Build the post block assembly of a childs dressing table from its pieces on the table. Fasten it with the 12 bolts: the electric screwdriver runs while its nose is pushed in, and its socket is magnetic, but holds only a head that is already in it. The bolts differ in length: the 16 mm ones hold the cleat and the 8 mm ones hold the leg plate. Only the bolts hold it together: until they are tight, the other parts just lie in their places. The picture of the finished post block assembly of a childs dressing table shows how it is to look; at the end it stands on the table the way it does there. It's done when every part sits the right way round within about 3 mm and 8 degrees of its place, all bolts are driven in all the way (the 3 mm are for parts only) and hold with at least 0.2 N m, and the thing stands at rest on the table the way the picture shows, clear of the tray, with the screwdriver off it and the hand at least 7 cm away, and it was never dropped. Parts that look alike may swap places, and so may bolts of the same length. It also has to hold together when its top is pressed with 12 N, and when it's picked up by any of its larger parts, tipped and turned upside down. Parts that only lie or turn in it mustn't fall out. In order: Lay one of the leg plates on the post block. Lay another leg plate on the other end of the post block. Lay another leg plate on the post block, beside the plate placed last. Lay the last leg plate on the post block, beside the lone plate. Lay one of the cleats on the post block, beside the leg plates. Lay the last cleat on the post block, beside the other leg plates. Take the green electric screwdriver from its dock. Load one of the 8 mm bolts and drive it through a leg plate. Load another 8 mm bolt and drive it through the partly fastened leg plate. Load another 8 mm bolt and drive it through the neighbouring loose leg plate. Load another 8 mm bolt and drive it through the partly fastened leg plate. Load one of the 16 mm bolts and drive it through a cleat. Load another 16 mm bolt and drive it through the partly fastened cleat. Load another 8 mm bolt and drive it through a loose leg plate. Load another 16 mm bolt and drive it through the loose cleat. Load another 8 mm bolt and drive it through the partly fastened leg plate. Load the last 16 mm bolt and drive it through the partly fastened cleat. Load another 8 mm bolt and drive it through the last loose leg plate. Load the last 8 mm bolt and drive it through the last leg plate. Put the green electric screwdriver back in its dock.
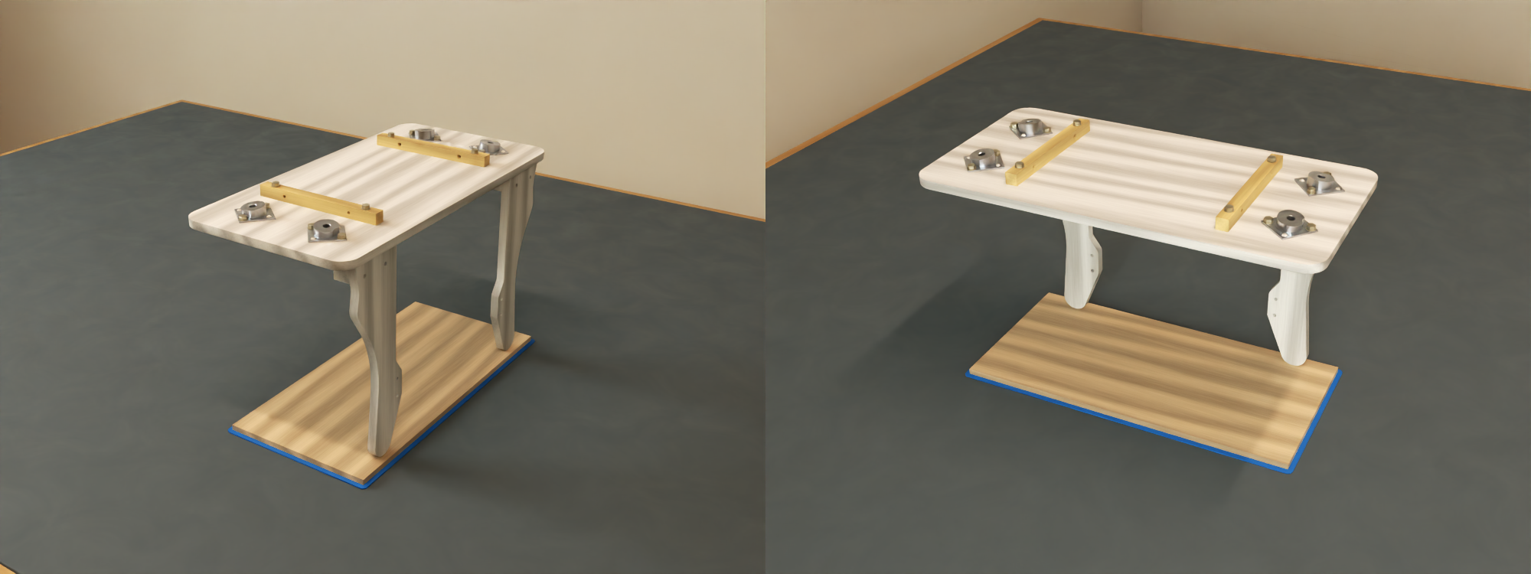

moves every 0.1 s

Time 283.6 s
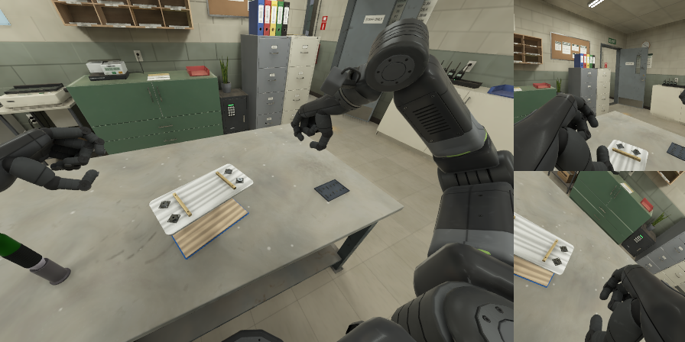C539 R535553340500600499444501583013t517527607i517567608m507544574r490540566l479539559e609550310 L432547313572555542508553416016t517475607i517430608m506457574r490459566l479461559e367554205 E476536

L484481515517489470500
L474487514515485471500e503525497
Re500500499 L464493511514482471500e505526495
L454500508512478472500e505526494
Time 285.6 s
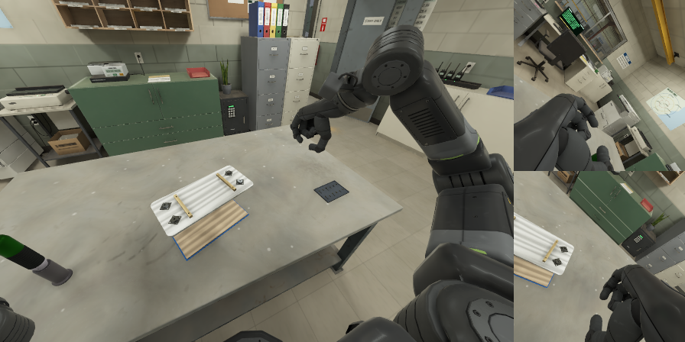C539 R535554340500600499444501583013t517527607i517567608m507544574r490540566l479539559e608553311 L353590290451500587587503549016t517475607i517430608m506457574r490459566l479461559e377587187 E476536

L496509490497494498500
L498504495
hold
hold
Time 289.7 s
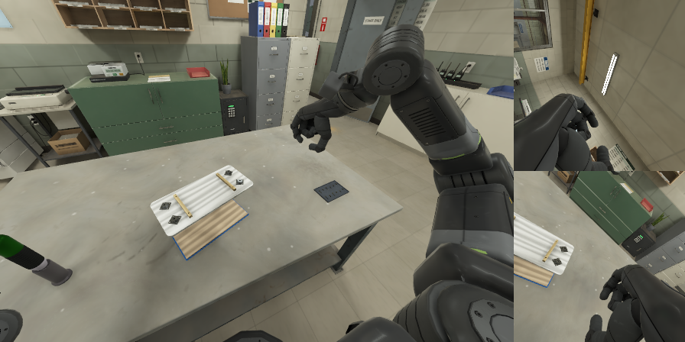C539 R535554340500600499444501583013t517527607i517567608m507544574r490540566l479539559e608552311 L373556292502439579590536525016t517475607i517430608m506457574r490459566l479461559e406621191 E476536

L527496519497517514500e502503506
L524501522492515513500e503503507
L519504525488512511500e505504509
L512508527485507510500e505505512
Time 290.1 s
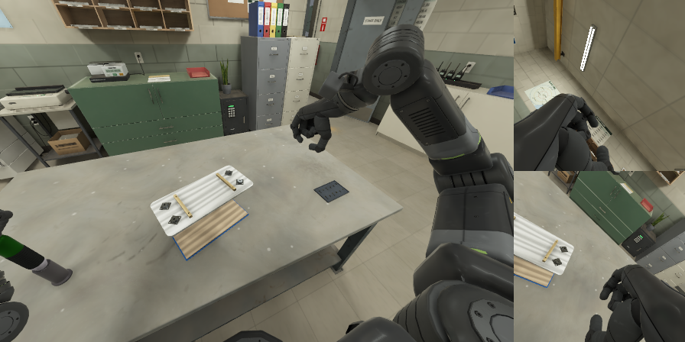C539 R535554340500600499444501583013t517527607i517567608m507544574r490540566l479539559e608553311 L382557301527451583586551503016t517475607i517430608m506457574r490459566l479461559e408623195 E476536

L505512527482503507500e506506514
L501519527479501503500e509507512
L500526524477500498500
L497534519477497493500
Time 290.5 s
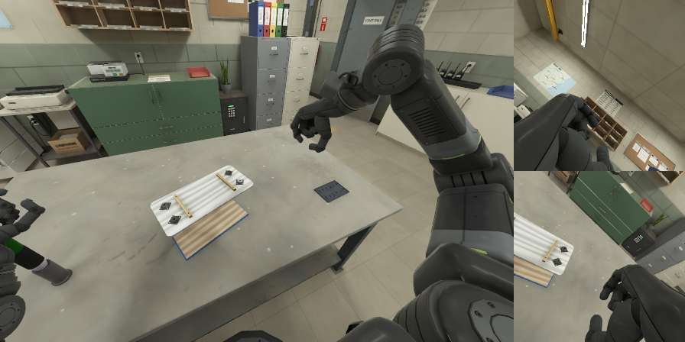C539 R535554340500600499444501583013t517527607i517567608m507544574r490540566l479539559e608552311 L383567311529477593585552487016t517475607i517430608m506457574r490459566l479461559e411626199 E476536

L492536512479494490500e517508501
L486536506481490488500e515507500
L478533499483486487500e513506499
L472530492486482486500e515507500
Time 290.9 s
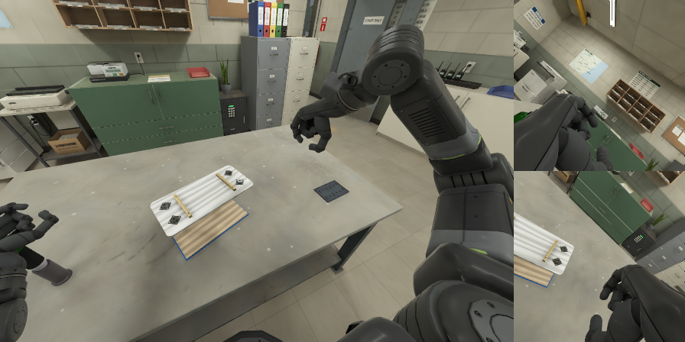C539 R535554340500600499444501583013t517527607i517567608m507544574r490540566l479539559e608552311 L376581313513497599594534489016t517475607i517430608m506457574r490459566l479461559e417629200 E476536

L471525486490481486500e513505501
L471521481493479487500e513505501
L472517477496478488500e513505501
L473512474498478490500e512504502
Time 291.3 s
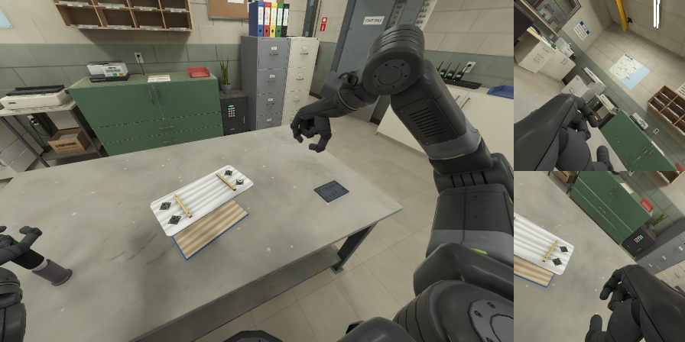C539 R535554340500600499444501583013t517527607i517567608m507544574r490540566l479539559e608553311 L364589306485506599598517514016t517475607i517430608m506457574r490459566l479461559e422631200 E476536

L476509472500478491500e511504502
L479507471502480493500e510503502
L482505473503482494500e509503501
L485503475503484495500e508502502
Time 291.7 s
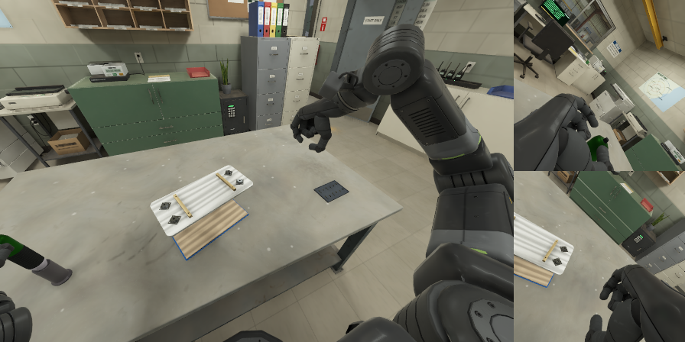C539 R535554340499600499444501583013t517527607i517567608m507544574r490540566l479539559e608553311 L355592295460506591592507540016t517475607i517430608m506457574r490459566l479461559e426632200 E476536

L488501478503486496500e507502502
L491500481503488498500e506502502
L494500486502491499500
L496500491502494499500e503501501
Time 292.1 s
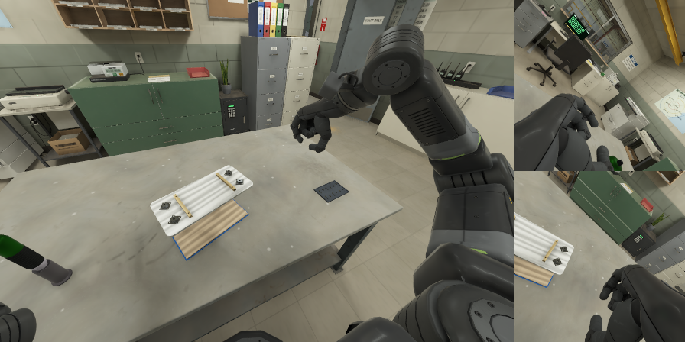C539 R535554340500600499444501583013t517527607i517567608m507544574r490540566l479539559e608553311 L352592288447504585585503553016t517475607i517430608m506457574r490459566l479461559e429633200 E476536

hold
hold
L499500500
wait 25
E501500
E514500
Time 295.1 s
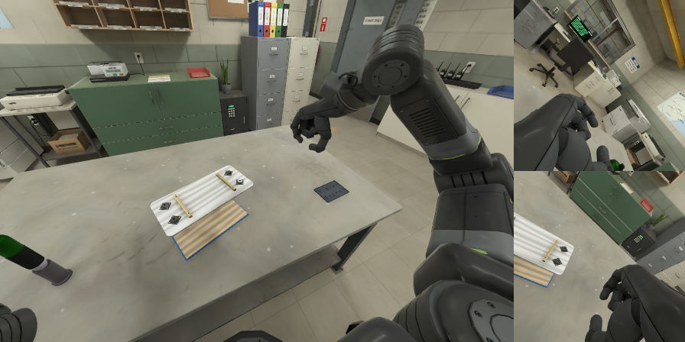C539 R535554340499600499444501583013t517527607i517567608m507544574r490540566l479539559e608553311 L351592287446504584584502554016t517475607i517430608m506457574r490459566l479461559e429633200 E476536

E539499
E572498
E605498
E630497
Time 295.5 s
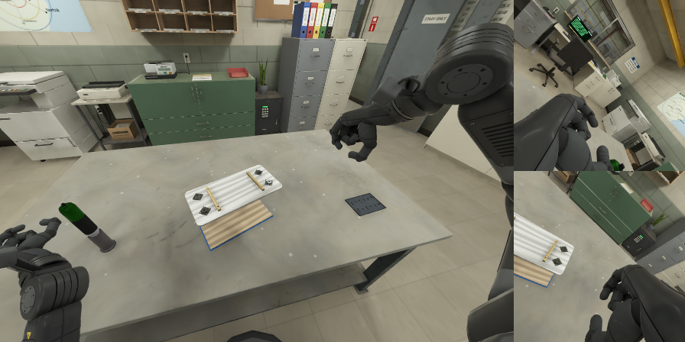C539 R562555328499600499466501594013t517527607i517567608m507544574r490540566l479539559e626553282 L370592322468504595595502532016t517475607i517430608m506457574r490459566l479461559e424633219 E490536

E644497
E646497
E636497
E613498
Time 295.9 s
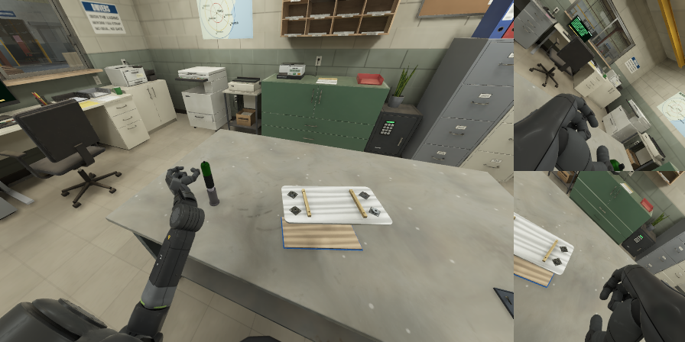C538 R609555275499600500527501596013t517527607i517567608m507544574r490540566l479539559e634553200 L449593380529504596596502471016t517475607i517430608m506457574r490459566l479461559e433633265 E525535

E583498
hold
hold
hold
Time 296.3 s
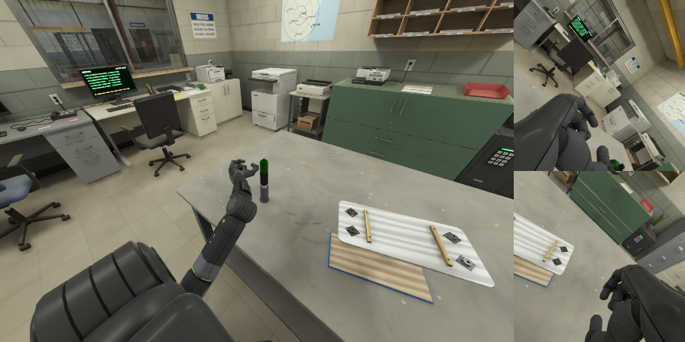C537 R617555244499600500552501585013t517527607i517567608m507544574r490540566l479539559e621553165 L492593388554504584584502446016t517475607i517430608m506457574r490459566l479461559e446633282 E541535

hold
hold
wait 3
Lt504498501i500496503m500500502
Lt524487504i501475509m500498518r500501509l500501502
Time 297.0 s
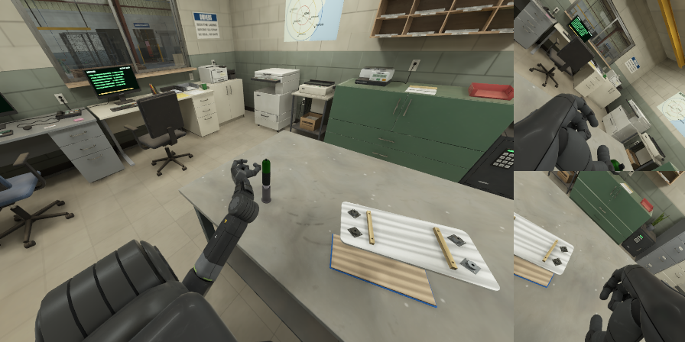C537 R618555242499600500553501585013t517527607i517567608m507544574r490540566l479539559e621553163 L494593388555504584584502445017t520474608i517427610m506457576r490460566l479461559e446633283 E542535

Lt543469499i506448503m498466548r498491536l500501517
Lt545453486i513440490m498413540r493448553l490476542
Lt527450475i513455480m500397504r488398520l476432534
Lt512469480i511476481m502428478r490410492l473421504
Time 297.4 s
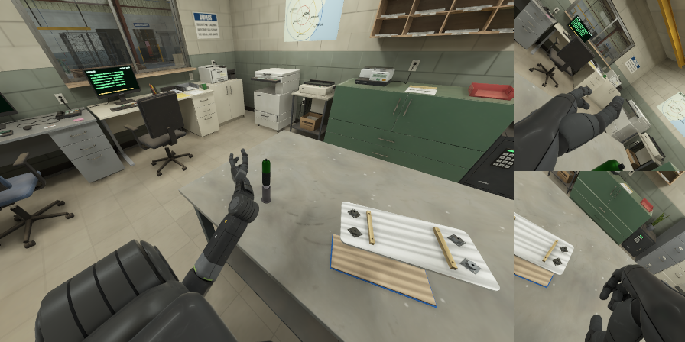C537 R618555242499600500553501585013t517527607i517567608m507544574r490540566l479539559e621553163 L494593388555504584584502445046t572423593i530360601m504362615r480382617l462415606e446633283 E542535

Lt502487490i506490489r495451476
Lt496494497m501489489r498484485l495480484
Lt496496499m501494493l498492491
Lr500497496
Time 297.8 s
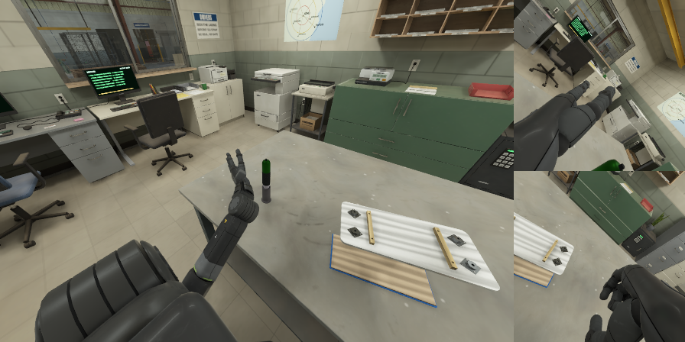C537 R618555242499600500553501585013t517527607i517567608m507544574r490540566l479539559e621553163 L494593388555504584584502445049t569413587i534354594m506344599r477353594l451378584e446633283 E542535

Lm500499499
hold
hold
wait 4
L503502503
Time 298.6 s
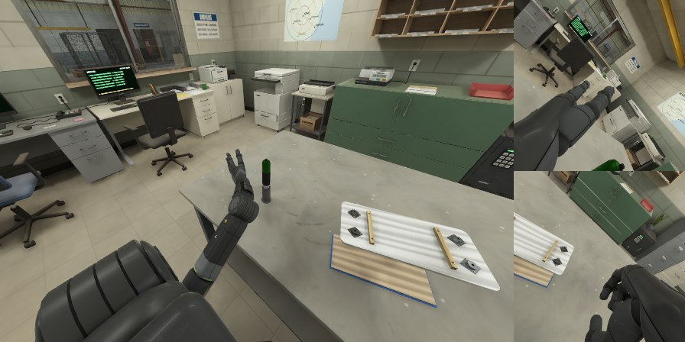C537 R618555242499600500553501585013t517527607i517567608m507544574r490540566l479539559e621553163 L494593388555504584584502445049t569412587i534354594m506343598r477352593l451377582e446633283 E542535

L508506506
L516511511
L524515515
L529515517e520499513
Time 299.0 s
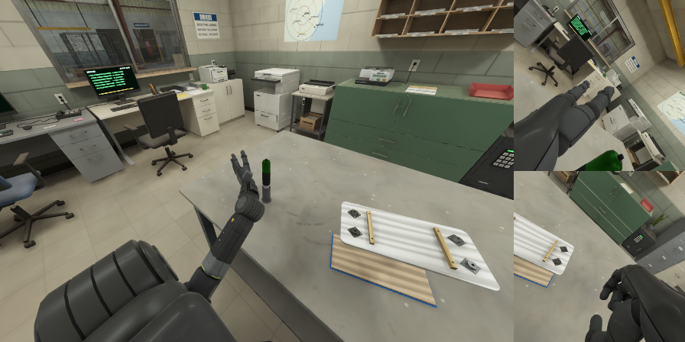C537 R618555242499600500553501585013t517527607i517567608m507544574r490540566l479539559e621553163 L500597392555504584584502445049t569412587i534354594m506343598r477352593l451377582e453634284 E542535

L528513516e512497519
L524508514e508496519
L520504512
L518501510
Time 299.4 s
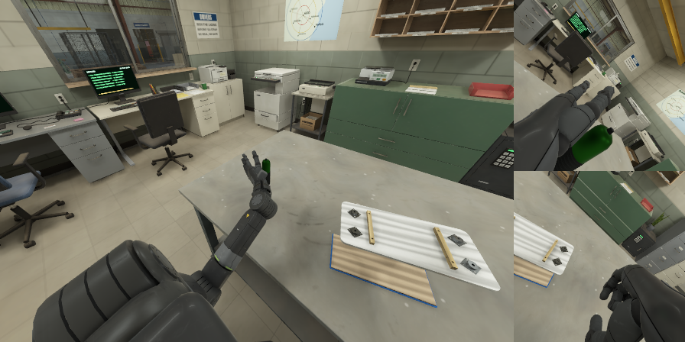C537 R618555242499600500553501585013t517527607i517567608m507544574r490540566l479539559e621553163 L510600398555503584584502445049t569412587i534354594m506343598r477352593l451377582e457633290 E542535

L517500509
L515499508
L512499507
L508499505
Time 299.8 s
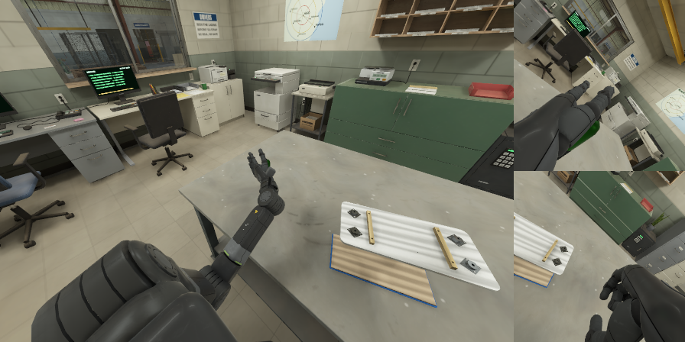C537 R618555242499600500553501585013t517527607i517567608m507544574r490540566l479539559e620553163 L516600401555504584584502445049t569412587i534354594m506343598r477352593l451377582e463632293 E542535

L505500503
L502499502
L501500501
hold
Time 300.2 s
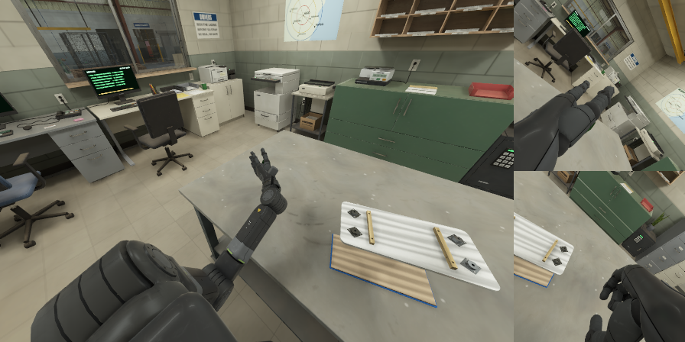C537 R618555242499600500553501585013t517527607i517567608m507544574r490540566l479539559e620553163 L518600402555504584584502445049t569412587i534354594m506343598r477352593l451377582e465631294 E542535

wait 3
Li500502502m500501501
Lt499498498i496518514m500509510r501503504
Lt498495496i492543518m499535521r504521517l504508509
Lt496494496i491553508m499559516r507545519l511528517
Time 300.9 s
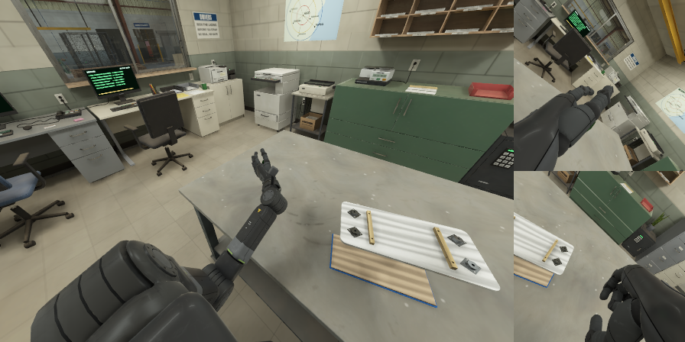C537 R618555242499600500553501585013t517527607i517567608m507544574r490540566l479539559e620553163 L518600402555504584584502445028t568410585i529377611m505357611r479359601l452379585e465631294 E542535

Lt496494495i494540497m499553502r507552509l515545511
Lm500532494r505542497l511538500
Li499507497l506524492
Li499504497m500506497r501509497l502510495
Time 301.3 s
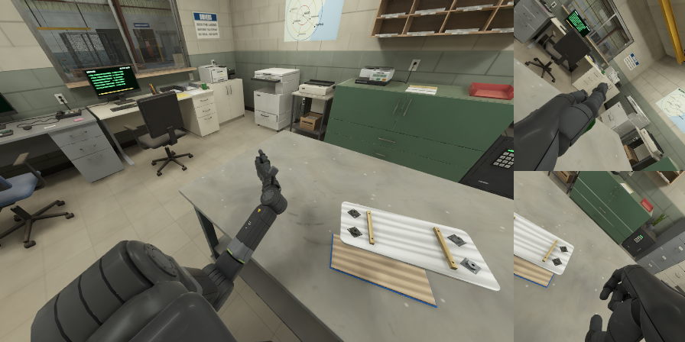C537 R618555242499600500553501585013t517527607i517567608m507544574r490540566l479539559e620553163 L518600402555504584584502445000t564405580i523417607m505412614r486417609l467426593e465631294 E542535

Lr501505497l501504499
Li500508496m500509495r501510494l501503499
Li500513493m500515492r501515491
Li500512493m500514492r500513492
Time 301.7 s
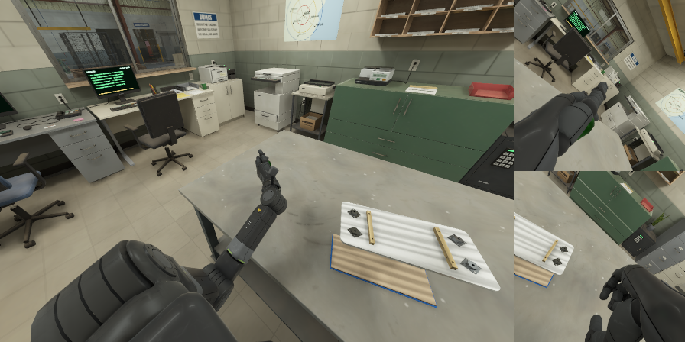C537 R618555242499600500553501585013t517527607i517567608m507544574r490540566l479539559e620553163 L518600402555504584583502445000t564404580i523427602m505423607r487429602l469432591e465631294 E542535

Li499511492m500513491r500512491
Li500510491m500511490r500510490
Li500508490m500509489r501509490
Li500507490m500507489r501507489
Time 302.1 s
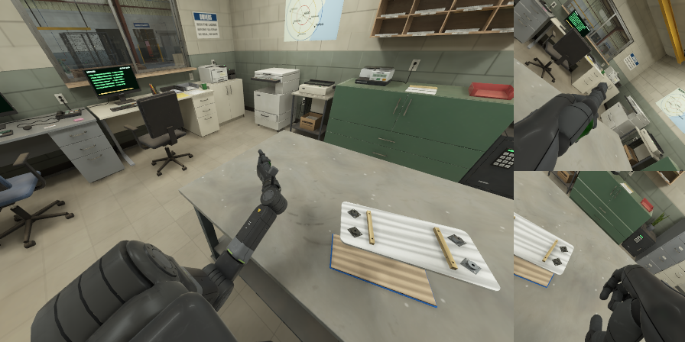C537 R618555242499600500553501585013t517527607i517567608m507544574r490540566l479539559e620553163 L518600402555504584583502445000t564404580i523440590m505439594r488443590l469432591e465631294 E542535

L499499500i500506490m500507489r500499502
Li500500501m500507488
Li500501499m500500499r501501499l500505496
Lm500501499r500501498
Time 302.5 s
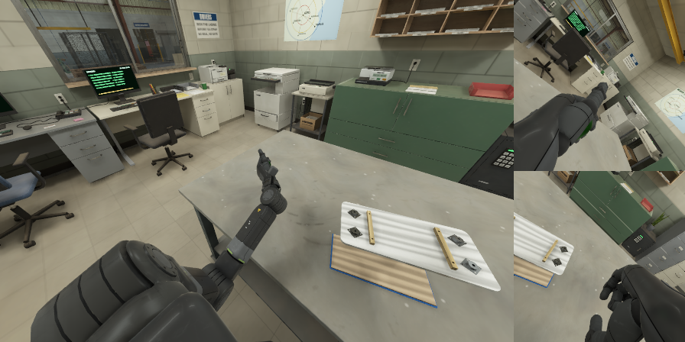C537 R618555242499600500553501585013t517527607i517567608m507544574r490540566l479539559e620553163 L518600402555503583583502445000t564404580i522443587m505445587r488443591l469434590e465631294 E542535

Lm500501498r500502498l500504497
Li500502497r500502497l501504498
Lm500502496l501504498
Li500502497r500502496l501504497
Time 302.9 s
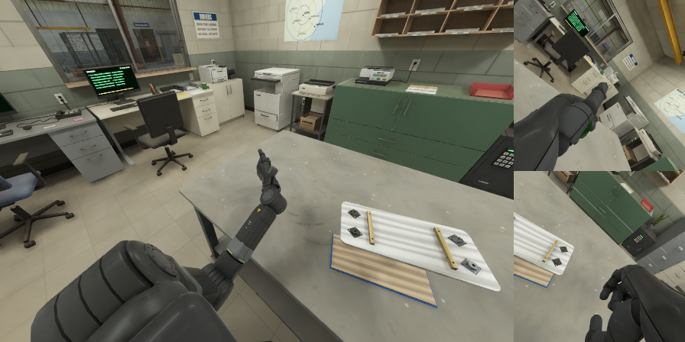C537 R618555242499600500553501585013t517527607i517567608m507544574r490540566l479539559e620553163 L518600402555503583583503445000t565405580i522445586m505445587r488446588l469438587e465631294 E542535

L499499499i500502497r500502497
L499499500m500502497l500503498
L498497502i500502497m500502497r500502497
L497496505m500502497e498497507
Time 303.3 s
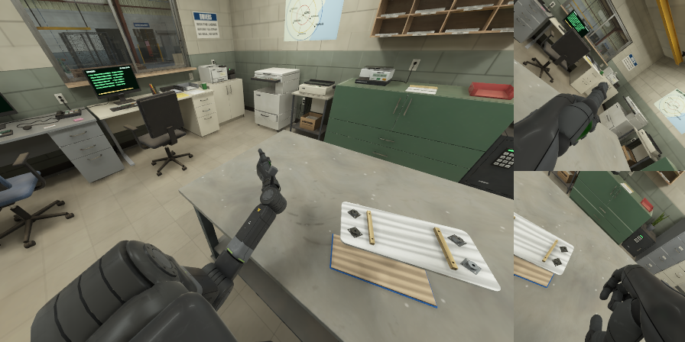C537 R618555242499600500553501585013t517527607i517567608m507544574r490540566l479539559e620553163 L518600403555502583583503445000t565405580i522446585m505447586r488447587l469440586e465631294 E542535

L496495507i500502497m500502496r500502497
L496493507i500502496
L496491506r500502497l500501499
L497487504499500501500m500501496l500501499
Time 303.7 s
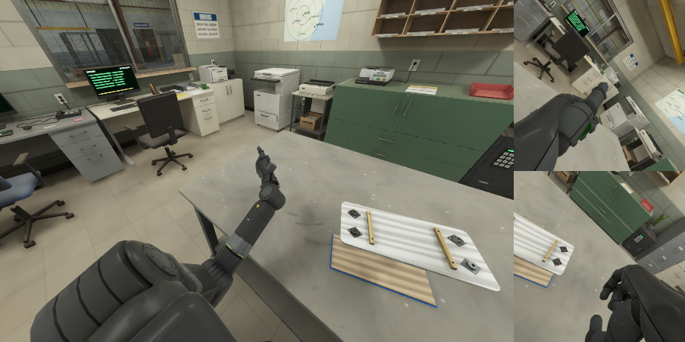C537 R618555242499600500553501585013t517527607i517567608m507544574r490540566l479539559e620553163 L517599405555503583583502445000t565405579i522448584m505449585r488450585l470441585e464630297 E542535

L498482502i500502496m500501496r500502497l500501499
L499477500499500501500m500501496l500501499
L500471500m500501496
L500466500m500501496r500501497l500501499e504493515
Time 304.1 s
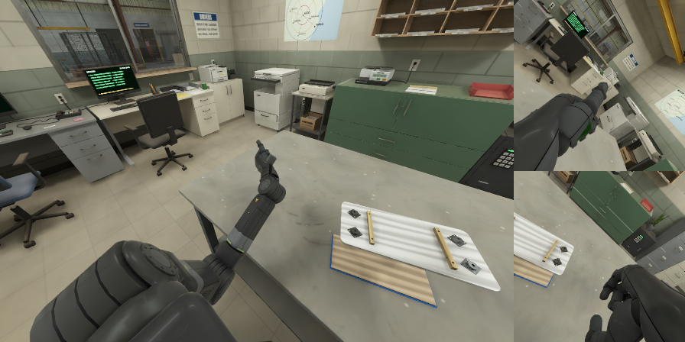C537 R618555242499600500553501585013t517527607i517567608m507544574r490540566l479539559e620553163 L516591406555504584584502445000t565405579i522449584m505450584r488451584l469442584e466629300 E542535

L500464500i500501496m500501496r500501497
L500463500m500501496
L499468500i500501496m500501496r500501497l501501499
L499477500m500501496e503493512
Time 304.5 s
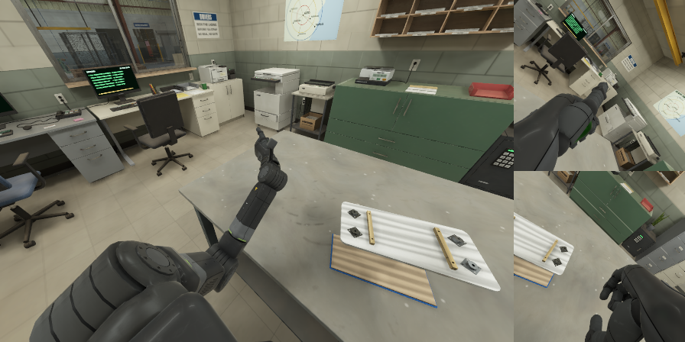C537 R618555242499600500553501585013t517527607i517567608m507544574r490540566l479539559e620553163 L517577406555504584584502445000t565405579i522450583m505451583r488452583l470443583e469625306 E542535

L499480499i500501496m500501496r500501497
L500475498499501501500r500501497l500501499
L502469493499505501500i500501496m500501496
L507466485499511501500r500501497l500501499e494491515
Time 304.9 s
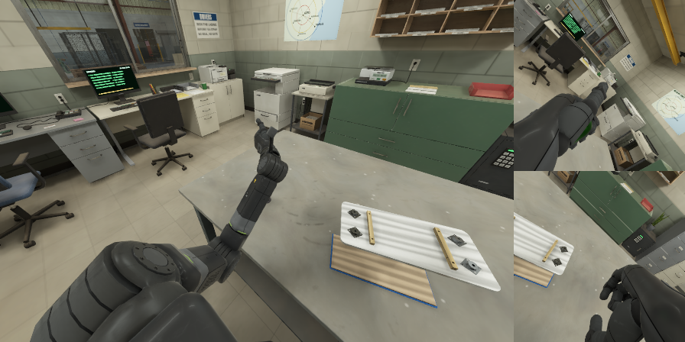C537 R618555242499600500553501585013t517527607i517567608m507544574r490540566l479539559e620553163 L517568405557504582582502443000t565405579i522450583m505452583r488453583l470444583e470622311 E542535

L512466476499517501500i500501496l500501499
L517466469499522501500m500501496r500501497e482491515
L520466463499526501500l500501499
L522467461499528501500r500501497e480486520
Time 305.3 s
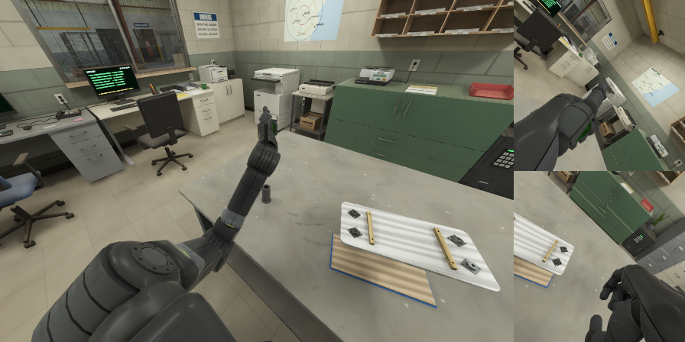C537 R618555242499600500553501585013t517527607i517567608m507544574r490540566l479539559e620553163 L524556393577505564564502423000t565405579i522451583m505452583r488454582l470445582e465619316 E542535

L523467461499529501500i500501496m500501495l500501499
L523467462499529501500r500501497
L523466462498529501500l500501499e490477524
L522467463498529501500i500501495r500501497
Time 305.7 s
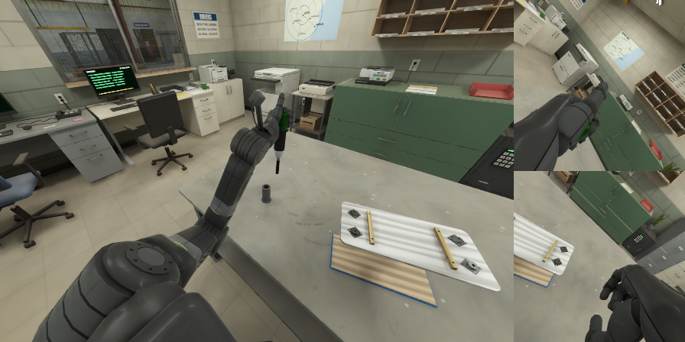C537 R618555242499600500553501585013t517527607i517567608m507544574r490540566l479539559e620553163 L534544376595506531530502405000t565405579i522451583m505453582r488454582l470445582e460612325 E542535

L523466462499529502500l500501499
L524466462499529502500r500501497
L525467463499528501500
L523469466499527501500m500501495l500501499
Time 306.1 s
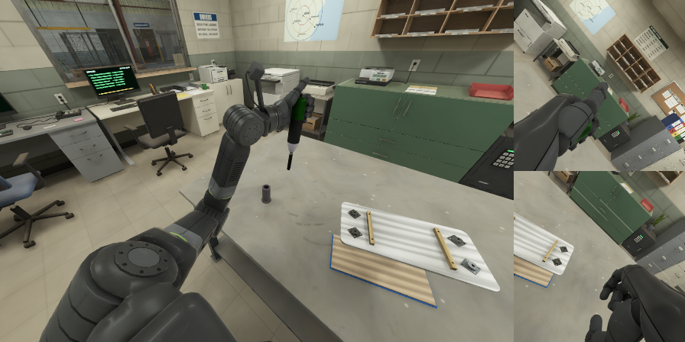C537 R618556242499600500553501585013t517527607i517567608m507544574r490540566l479539559e621553163 L544531360599507493493501400000t565405579i522452583m505453582r488455582l470446582e463602333 E542535

L519474471499522501500r500501497
L513480479499516501500
L507488488499510501500i500501495
L502494495r500501497
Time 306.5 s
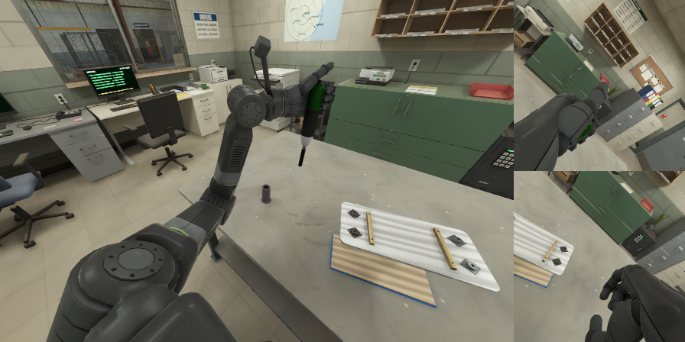C537 R618556242499600500553501585013t517527607i517567608m507544574r490540566l479539559e620553163 L549524351595508471471500404000t565405579i522452582m505454582r488456581l470446581e468595337 E542535

Ll501501499
L499498499501500500500r500501496
hold
Ll500501499
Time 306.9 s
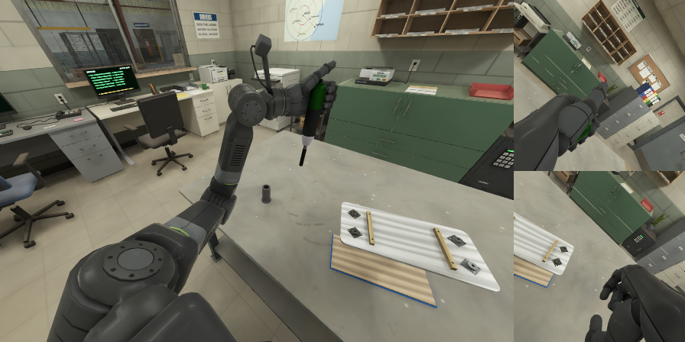C537 R618556242499600500553501585013t517527607i517567608m507544574r490540566l479539559e620553163 L549524350595508469469500405000t565405579i522453582m505454582r488456581l471447581e468595337 E542535

hold
hold
Ll500501499
hold
hold
Lr500501496l500501499
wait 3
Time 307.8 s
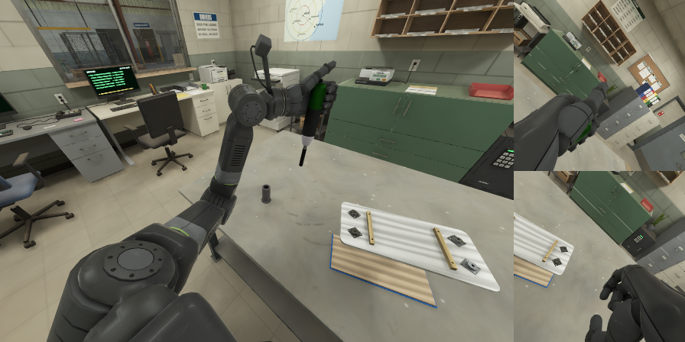C537 R618556242499600500553501585013t517527607i517567608m507544574r490540566l479539559e620553163 L549524350595508469469500405000t565405579i522453582m505455582r488457581l471448581e468595337 E542535

L499498500501500501500m500500495l500501499
hold
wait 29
E488501
E461503
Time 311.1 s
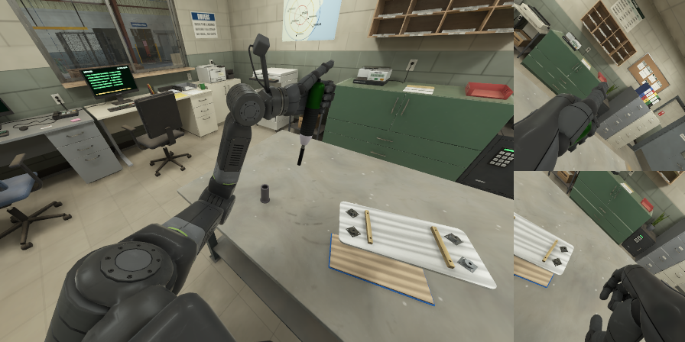C537 R617556245499600500551501586013t517527607i517567608m507544574r490540566l479539559e622553166 L547524351595508471471500404000t565405579i522453582m505455581r488457581l471448581e465595336 E540535

E428506
E402508
E392509
E403508
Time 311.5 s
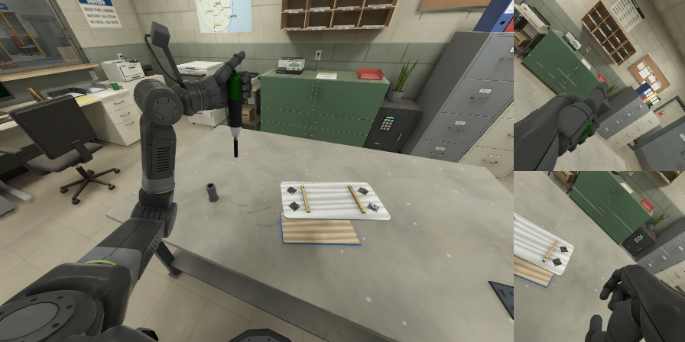C540 R601555289499600499514501599013t517527607i517567608m507544574r490540566l479539559e636552218 L495523360599508510510500401000t565405579i522453582m505455581r488457581l471448581e426594314 E517537

E433505
hold
hold
hold
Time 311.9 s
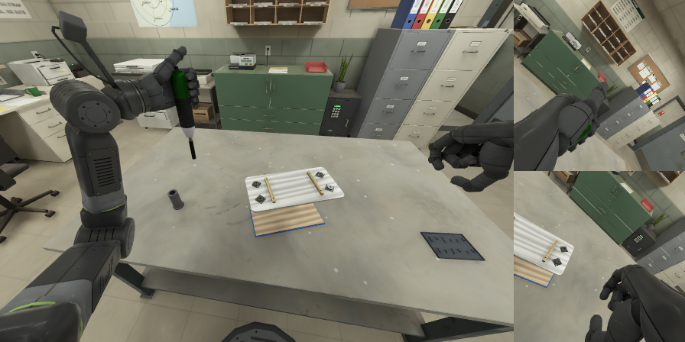C541 R589554306499600499496501600013t517527607i517567608m507544574r490540566l479539559e636552242 L472522357596508527527500404000t565405579i522453582m505455581r488457581l471448581e412594300 E508538

hold
hold
hold
hold
hold
Lr500501497
Lm500500496
Li500500496
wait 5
B500497500
B500490500
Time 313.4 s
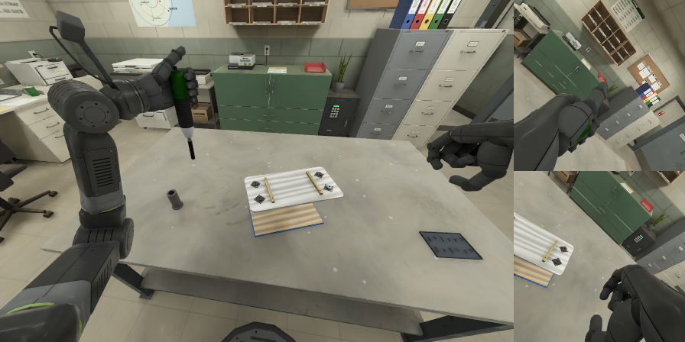C541 R589554306499600499496501600013t517527607i517567608m507544574r490540566l479539559e636552242 L472522357596508528528500404000t565405579i521453582m505455582r489457581l471448581e412594300 E507538

L501498498 B500482500
B499474500
B499466500
B499459500
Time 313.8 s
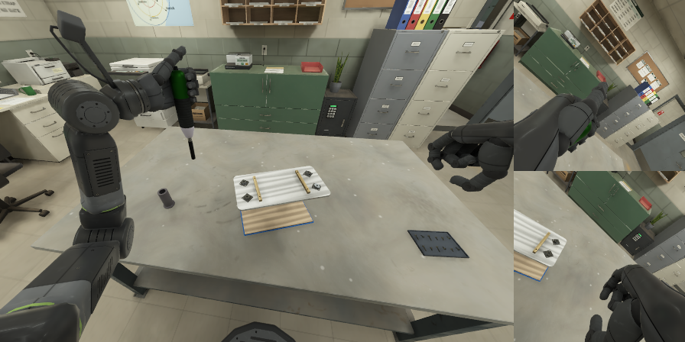C541 R590554306499600499496501600013t517527607i517567608m507544574r490540566l479539559e635552242 L472522356596508528528500404000t565405579i521453582m505455582r489457581l471448581e411593300 E507538

B499454500
B499449500
L499499499 B499443500
B499439500
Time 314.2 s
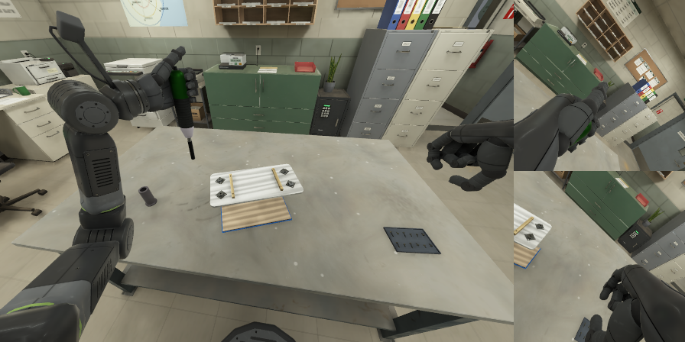C541 R589554306499600499496501600013t517527607i517567608m507544574r490540566l479539559e634552242 L472522356596508528528500404000t565405579i521453582m505455582r489457581l471448581e409594300 E507538

B499436500
B499434500
B498434500
B498436500
